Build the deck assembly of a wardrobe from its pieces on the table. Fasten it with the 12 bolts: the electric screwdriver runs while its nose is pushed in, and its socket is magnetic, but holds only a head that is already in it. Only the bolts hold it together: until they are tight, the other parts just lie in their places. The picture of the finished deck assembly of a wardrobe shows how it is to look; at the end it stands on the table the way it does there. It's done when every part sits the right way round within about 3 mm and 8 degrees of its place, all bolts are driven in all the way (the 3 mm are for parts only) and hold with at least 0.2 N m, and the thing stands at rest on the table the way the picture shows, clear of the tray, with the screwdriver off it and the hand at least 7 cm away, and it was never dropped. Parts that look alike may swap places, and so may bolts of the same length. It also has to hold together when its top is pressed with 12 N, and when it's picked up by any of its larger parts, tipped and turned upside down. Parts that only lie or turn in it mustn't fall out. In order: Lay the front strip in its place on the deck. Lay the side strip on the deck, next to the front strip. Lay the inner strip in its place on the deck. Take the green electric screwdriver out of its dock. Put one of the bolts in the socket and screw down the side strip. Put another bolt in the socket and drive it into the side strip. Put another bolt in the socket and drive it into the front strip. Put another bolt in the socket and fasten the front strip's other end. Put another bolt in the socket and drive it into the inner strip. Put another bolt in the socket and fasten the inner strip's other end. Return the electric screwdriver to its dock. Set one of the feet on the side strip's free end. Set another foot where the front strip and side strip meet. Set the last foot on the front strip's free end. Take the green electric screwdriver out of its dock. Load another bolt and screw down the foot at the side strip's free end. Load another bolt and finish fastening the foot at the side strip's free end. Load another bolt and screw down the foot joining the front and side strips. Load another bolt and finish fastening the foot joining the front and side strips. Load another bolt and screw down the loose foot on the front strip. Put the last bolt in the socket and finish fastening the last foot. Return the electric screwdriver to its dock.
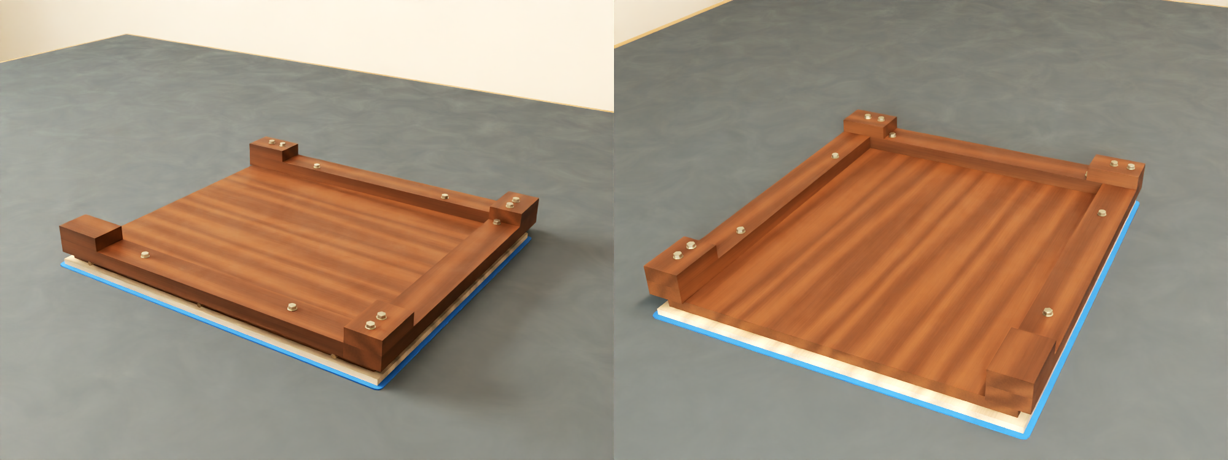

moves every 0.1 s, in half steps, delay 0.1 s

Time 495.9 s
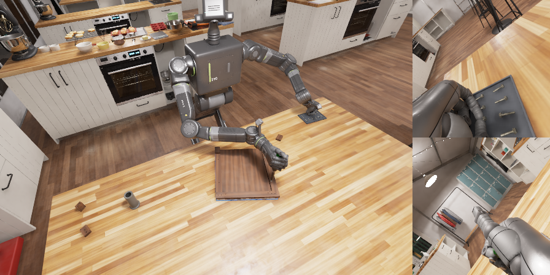C543 R576663380592499460460497408000t566595580i522542573m505541573r489538572l471543575e468670441 L659717515510599506413511451000t518459604i519446606m507456566r490458559l478459553e623652576

Lt500498500i500503499
Li501504499m500500499r499500500
L497502501t501497499i501504498r500500499l501499499
Lt501496499i501505498m500500498r500499498
Lt501496498r500499498l500499498
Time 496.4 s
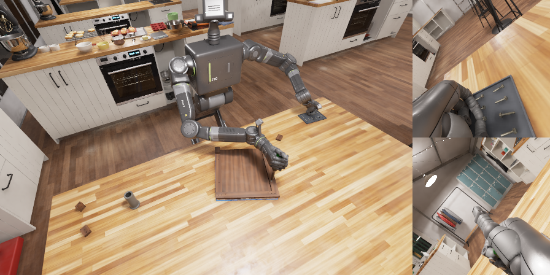C543 R576663380592499460460497408000t566595580i522542573m505541573r489538572l471543575e468670441 L659716515509599506413511451000t518459605i519446607m507456566r490458559l478460554e623652576

Lt500498499i500504498m500499498e416618505
Lt500499500i500503499m499500500l500501500
L497502512m500500502r500501501l501501502
L498498508r500501502
L499490502m500500502
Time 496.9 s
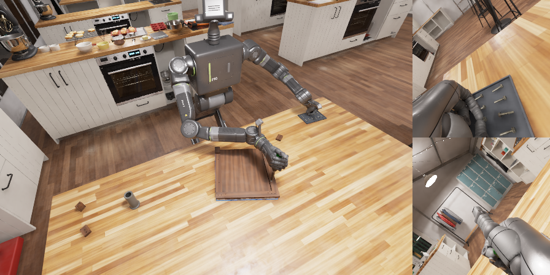C543 R576663380592499460460497408000t566595580i522542573m505541573r489538572l471543575e468670441 L658716515509599505413510451000t518459605i519446607m506456565r490458558l478460553e613666577

L498476499t501498500
L498464499
L498460499t501497499m500500501
L497466501t500496498i501504498
Lm500500499r500500499l500500499
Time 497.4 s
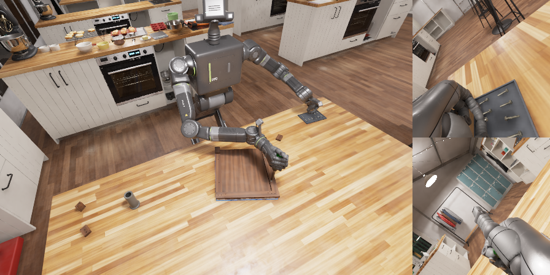C543 R577663380592499460460497408000t566595580i522542573m505541573r489538572l471543575e468670441 L658712515509599506413511451000t518459606i519446607m506456567r490458559l479460554e613665577

Lt500495498i501505497m500500498l500499499
Lt500494497i501506496m500500497r500499498
Lr500499498l500499499
Lm500499498l500499498
Lr500499498
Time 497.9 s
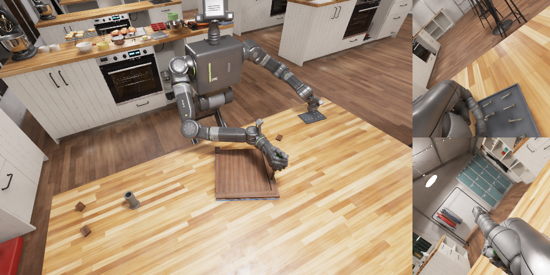C543 R577663380592499460460497408000t566595580i522542573m505541573r489538572l471543575e468670441 L658709515509599506413511451000t518459606i519446607m507456565r490458558l478459553e614664577

Lm500499499
Lt501494497m500500499
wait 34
R497494501 L498494499498500499500
R497486501 L495488497497500501500
R497474503 L488482492495504502500
R496462505e497486488 L480476486489508504500
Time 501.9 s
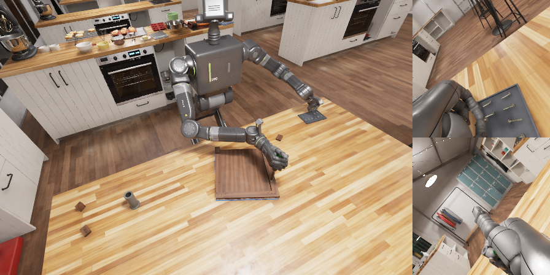C543 R577663380592499460460497408000t566595580i522542573m505541573r489538572l471543575e468670441 L658709514509599505413510451000t518459606i519446607m507455563r490457556l478458551e614664577

R492448514 L469472477484512506500
R489432524 L457468469479514508500
R486420535 L446468460475518511500e490504513
R486412544500502500500 L438472454473520512500
R485410552e500480485 L434476448468522512500
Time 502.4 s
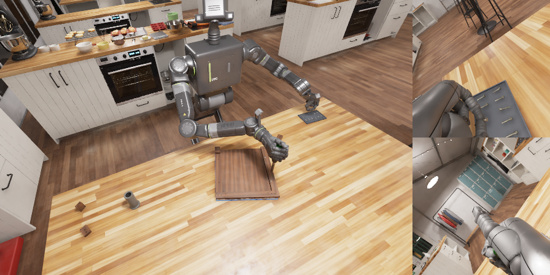C543 R575650384592499460460498408000t566595580i522542573m505541573r489538572l471543575e466667438 L650703508503600491409499459000t518459606i519446607m507455563r490457556l478458551e612664580

R484408559499502502500 L434480448467522514500t500494497
R482406562 L434480448467524514500
R483408565499502502500 L436478447467524514500e476516509
R484408563500502500500 L436478447467524514500
R485406561e532470488 L437478445467522514500
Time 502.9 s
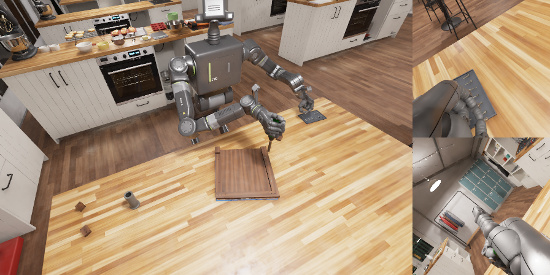C543 R571629398591499459459497409000t566595580i522542573m505541573r489538572l471543575e467663436 L634698495489594466404481480000t518459606i519446607m507455563r490457556l478458551e607669582

R485408561500502500500 L435480444467524514500
R484410559 L436480442466524511500
R485420552 L435480444466524511500e476520500
R487434542 L436480447467522514500
R489450533e527472495 L436482447467522514500
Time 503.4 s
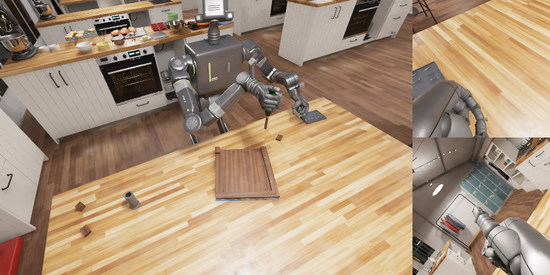C543 R568608412591499458458497410000t566595580i522542573m505541573r489538572l471543575e476656433 L619693481471580447405469505000t518459606i519446607m507455563r490457556l478458551e601674582

R492464523 L435482444467522514500
R494480513500502500500 L434482443467524514500
R496490505 L434480443467524514500
L435480444466524513500
L437482445467522514500
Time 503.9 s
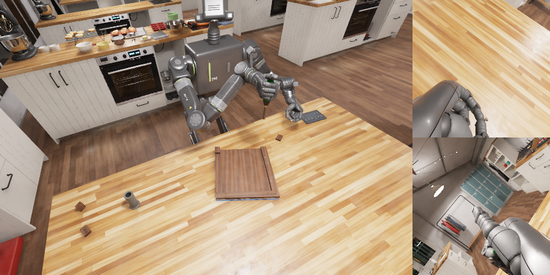C543 R567601417590499457457497410000t566595580i522542573m505541573r489538572l471543575e480652433 L603688467452560436412464532000t518459606i519446607m507455563r490457556l478458551e595679579

L438484443468522512500
L435482441468522512500
L434482439467524514500
L437482440467524514500
L437484440467524514500
